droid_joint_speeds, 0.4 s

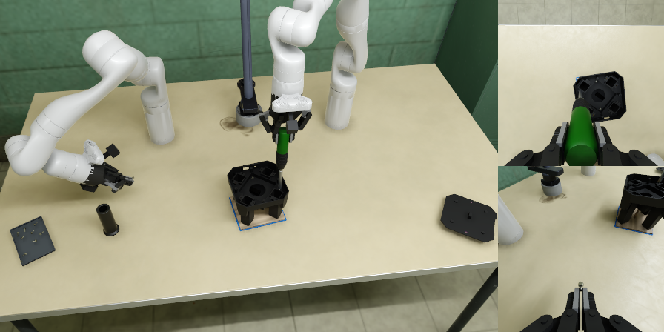R joints -4 50 46 93 140 -98 3, 396 -412 144, -32 59 -74, 88 47 0, 2. L joints 35 25 -1 70 0 85 -36, 457 40 332, 0 -1 -100, 0 -100 1, 31. Camera 1292 -143 1121, -68 7 -73, 12 99 -1

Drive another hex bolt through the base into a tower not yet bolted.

[-0.14, 0.27, -0.18, 0.73, -0.59, 0.18, 0.17, 1.00, 0.00, 0.00, 0.00, 0.00, 0.00, 0.00, 0.00, 0.76]
